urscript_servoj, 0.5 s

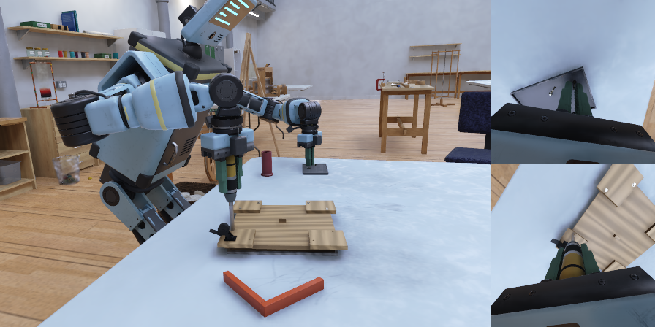R joints 68 81 -31 109 -93 100 -125, 420 -477 141, -1 2 -100, 51 86 1, 30. L joints 85 44 -62 104 66 -98 28, 498 239 18, 0 1 -100, 42 91 1, 8. Torso joints 365. Base. Camera 694 -1209 385, -30 92 -24, 95 30 -4
servoj([1.1953, 1.4097, -0.5400, 1.9071, -1.6311, 1.7391, -2.1815]) # right
rq_move(186) # right
servoj([1.4784, 0.7666, -1.0830, 1.8183, 1.1555, -1.7046, 0.4892]) # left
rq_move(237) # left
set_torso([0.365])
set_base([0.000, 0.000, 0.0000])

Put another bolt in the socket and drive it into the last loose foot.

servoj([1.1881, 1.4095, -0.5444, 1.9049, -1.6329, 1.7298, -2.1838]) # right
rq_move(254) # right
servoj([1.4735, 0.7660, -1.0837, 1.8167, 1.1505, -1.7007, 0.4880]) # left
rq_move(234) # left
